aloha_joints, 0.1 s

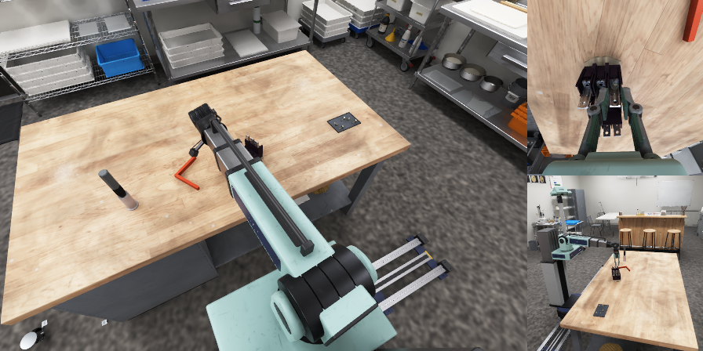R joints -4 84 79 80 -11 -80 75, 685 1 126, 9 -18 -98, 94 35 2, 20. Torso joints 680. Base. Camera 20 138 899, 52 -25 -82, -44 -90 0
[-0.070, 1.470, 0.079, 0.080, -0.185, -1.396, 1.311, 0.21, 0.680, 0.000, 0.000, 0.000]

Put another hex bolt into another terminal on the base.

[-0.023, 1.509, 0.082, 0.083, -0.082, -1.464, 1.263, 0.21, 0.680, 0.000, 0.000, 0.000]
